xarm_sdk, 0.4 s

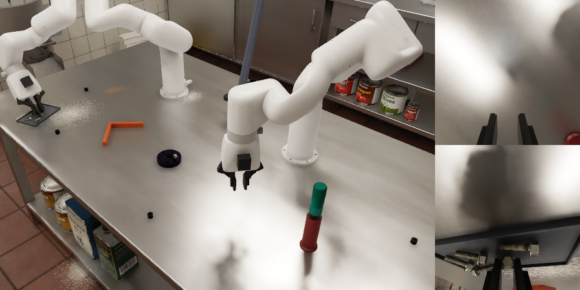R 561 -588 35, -5 58 -82, -100 -9 0, 13. L 426 359 129, 0 0 -100, -77 64 0, 24. Camera 1080 887 861, -59 -55 -59, -68 73 0
right.set_servo_cartesian([560.7, -587.7, 35.1, 179.9, 35.3, -84.7])
right.set_gripper_position(129)
left.set_servo_cartesian([425.7, 359.3, 129.2, -179.9, 0.0, -130.0])
left.set_gripper_position(224)

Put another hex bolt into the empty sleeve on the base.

right.set_servo_cartesian([560.3, -583.1, 57.6, 180.2, 34.6, -83.8])
right.set_gripper_position(0)
